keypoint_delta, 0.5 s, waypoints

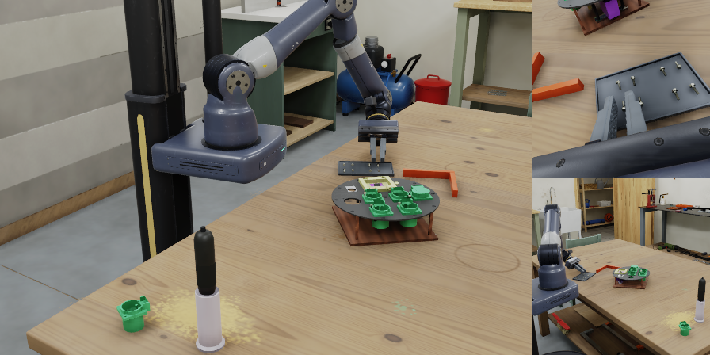R 297 625 1678, -11 50 -86, -99 0 13, 13. Base. Camera 652, -1 38 93, 100 2 0

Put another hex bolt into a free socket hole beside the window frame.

R500507500 B500500500
